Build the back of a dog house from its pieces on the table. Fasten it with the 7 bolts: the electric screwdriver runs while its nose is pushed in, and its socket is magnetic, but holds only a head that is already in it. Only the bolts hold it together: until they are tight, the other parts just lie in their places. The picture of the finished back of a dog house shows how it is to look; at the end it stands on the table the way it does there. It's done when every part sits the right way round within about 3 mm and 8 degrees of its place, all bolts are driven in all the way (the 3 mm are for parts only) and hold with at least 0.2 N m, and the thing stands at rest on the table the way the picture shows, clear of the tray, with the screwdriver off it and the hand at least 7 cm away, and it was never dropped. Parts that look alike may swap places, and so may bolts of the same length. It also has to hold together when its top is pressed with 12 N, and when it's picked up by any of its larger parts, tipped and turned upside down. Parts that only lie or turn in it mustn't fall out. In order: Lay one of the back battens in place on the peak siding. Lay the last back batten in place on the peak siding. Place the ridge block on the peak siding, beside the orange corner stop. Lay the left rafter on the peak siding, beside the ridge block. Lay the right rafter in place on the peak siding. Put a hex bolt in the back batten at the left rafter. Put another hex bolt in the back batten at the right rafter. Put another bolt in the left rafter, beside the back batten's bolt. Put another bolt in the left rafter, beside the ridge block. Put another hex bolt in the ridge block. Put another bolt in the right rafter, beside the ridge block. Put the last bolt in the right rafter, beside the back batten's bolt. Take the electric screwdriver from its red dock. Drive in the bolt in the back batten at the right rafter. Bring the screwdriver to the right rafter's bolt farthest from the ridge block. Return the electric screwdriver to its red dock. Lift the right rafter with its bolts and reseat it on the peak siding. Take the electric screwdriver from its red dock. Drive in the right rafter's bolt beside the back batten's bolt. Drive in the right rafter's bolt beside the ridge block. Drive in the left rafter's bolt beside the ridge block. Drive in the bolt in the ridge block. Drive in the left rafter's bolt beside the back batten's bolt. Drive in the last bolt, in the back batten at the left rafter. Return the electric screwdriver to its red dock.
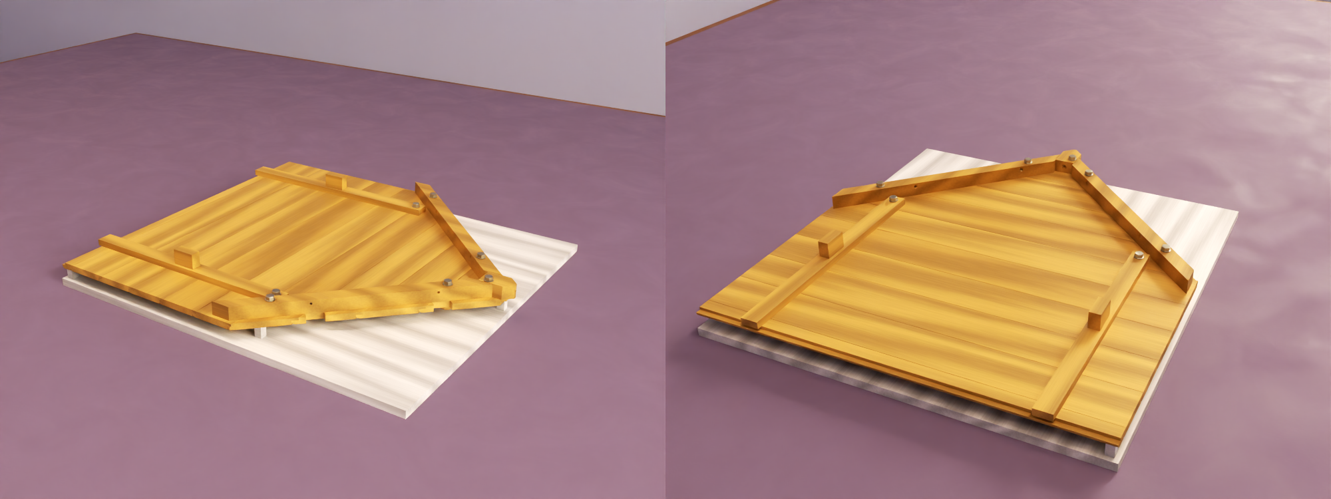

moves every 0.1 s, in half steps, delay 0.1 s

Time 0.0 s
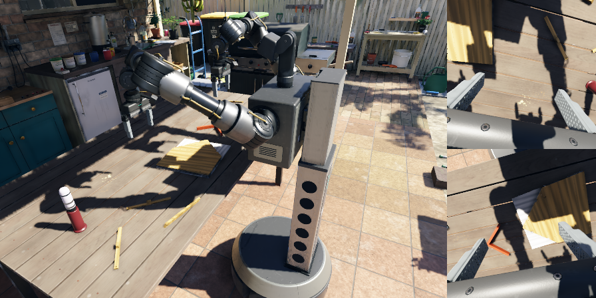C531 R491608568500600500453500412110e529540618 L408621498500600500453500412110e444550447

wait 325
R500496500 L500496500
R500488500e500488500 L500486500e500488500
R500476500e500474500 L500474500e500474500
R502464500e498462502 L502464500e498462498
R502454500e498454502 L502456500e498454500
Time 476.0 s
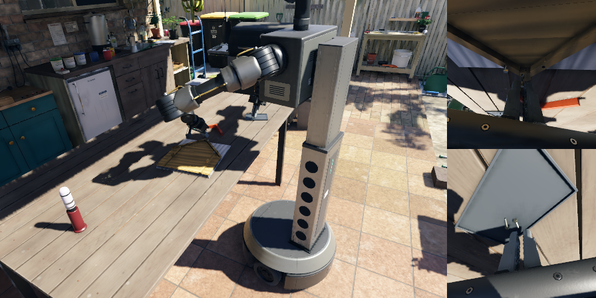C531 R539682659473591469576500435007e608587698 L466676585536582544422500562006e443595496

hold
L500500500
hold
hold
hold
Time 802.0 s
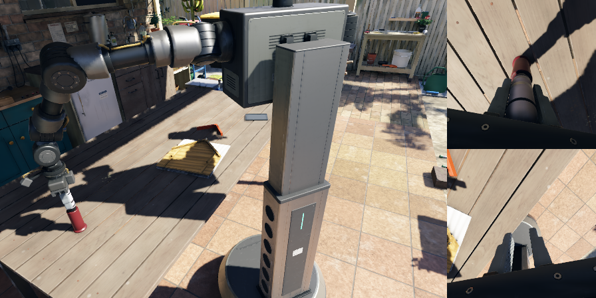C531 R544632592500600500592500538026e597540607 L355658430501600500457500590032e393538425

L500466504
L502442500
L504426496
L506420496
L504424500
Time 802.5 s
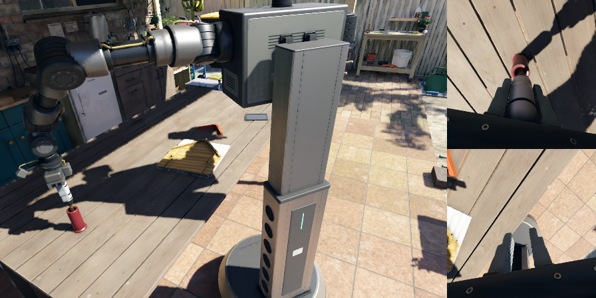C531 R543632592500600500592500538026e597540607 L354647431500600500457500590032e397533417

L500426502
L500426502
L508428516
L518432534
L531456558
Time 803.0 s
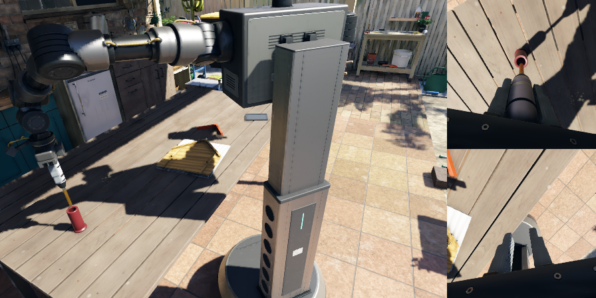C531 R543632592500600500592500538026e597540607 L355628432500600500457500590032e402525409

L543484578
L547502590
L547510594
L549512594
L551512592
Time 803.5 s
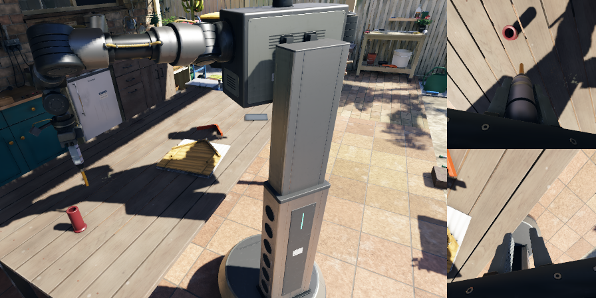C531 R543632592500600500592500538026e597540607 L366624451500600500457500590032e401525411

L551510592
L549510590
L547510592
L547510592
L551510592
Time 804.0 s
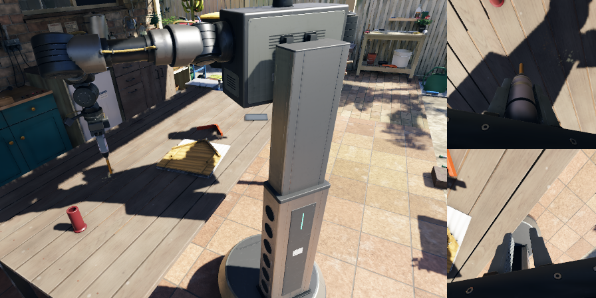C531 R544632592500600500592500538026e597540607 L378627475500600500457500590032e394531423

L555510590
L555508592
L551506594
L551506594
L555508592e487528598
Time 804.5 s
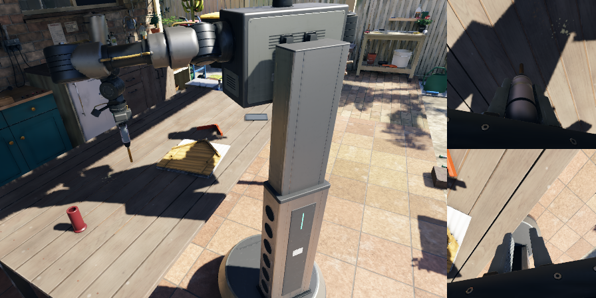C531 R544632592500600500592500538026e597540607 L392630499500600500457500590032e388540443

L555510590e491516602
L551508590e497502606
L551508590e501492610
L553508590500500498500e509486614
L551510590
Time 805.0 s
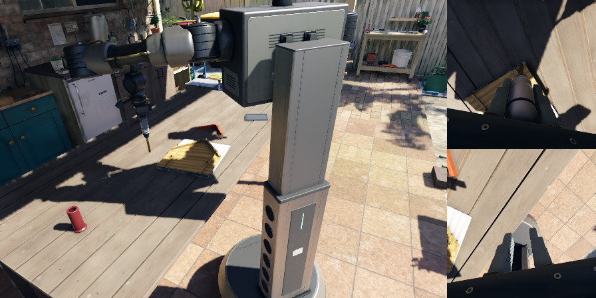C531 R543631592500600500592500538026e597540607 L406633524501600500457500590032e386543470

L549508590e523500606
L549510590
L549504594e535492606
L549508592
L547514590
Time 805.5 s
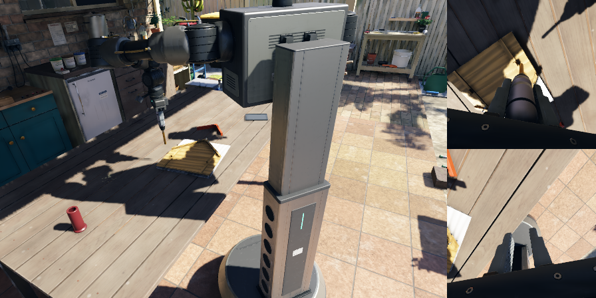C531 R543632592500600500592500538026e597540607 L419636547502600500457501590032e393543498

L545524580
L539532568
L526536542
L512534518
L502522500
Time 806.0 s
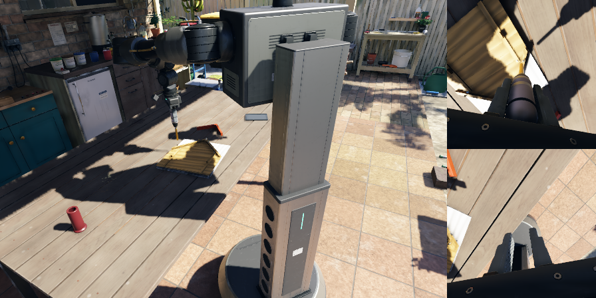C531 R544632592500600500592500538026e597540607 L429643567501600500457501590032e404548518

hold
hold
L502498500
hold
hold
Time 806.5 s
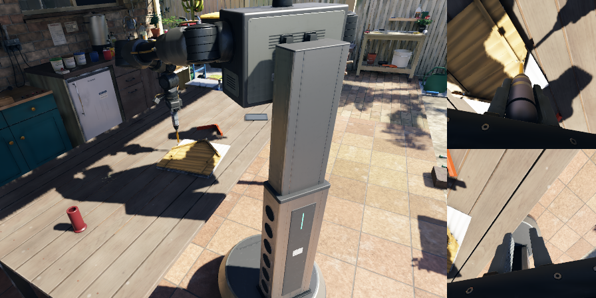C531 R543632592500600500592500538026e597540607 L430646567501600500457500590032e405550518

hold
hold
hold
hold
hold
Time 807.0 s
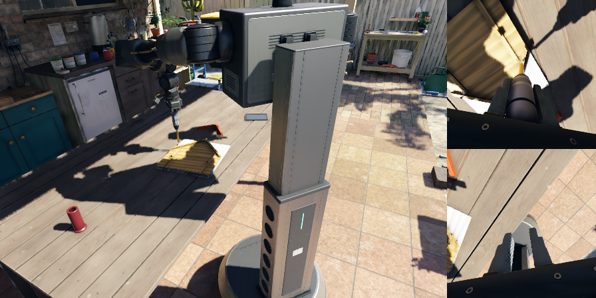C531 R544632592500600500592500538026e597540607 L430646567501600500457501590032e405550518

hold
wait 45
L496500498502500498500
L490502496504500494500
L486504494506500492500e484498476
L484504494506500492500
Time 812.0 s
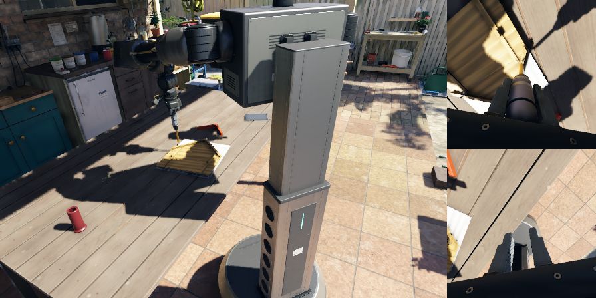C531 R544632592500600500592500538026e597540607 L429646567504600502457500590032e404550516

L484504494506500490500
L486506494506500490500
L486504494506500490500
L488502492504500492500
L492500494504500494500
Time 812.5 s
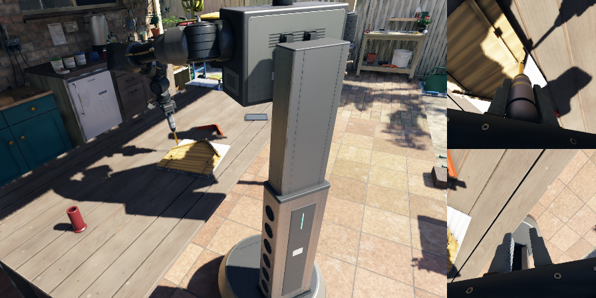C531 R544632592500600500592500538026e597540607 L425648565512599507457499590032e399551509

L496498498
hold
hold
hold
hold
